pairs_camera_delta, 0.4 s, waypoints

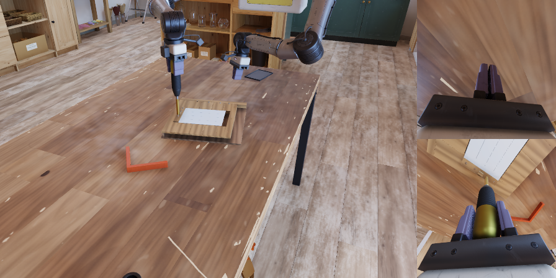R -124 -259 1257, 1 86 51, 55 42 -72, 36. L 136 -299 1613, -15 88 44, -43 -46 78, 2. Base. Camera 650, 0 -86 -51

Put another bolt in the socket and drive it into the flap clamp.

R: position x=-1 y=-1 z=-1 rotation rx=+0.3 ry=+0.5 rz=+0.3 grip=-35 | L: position x=-1 y=+0 z=+0 rotation rx=+0.4 ry=+0.3 rz=+0.3 grip=+2 | base forward=+0 left=+0 turn_left=+0.0
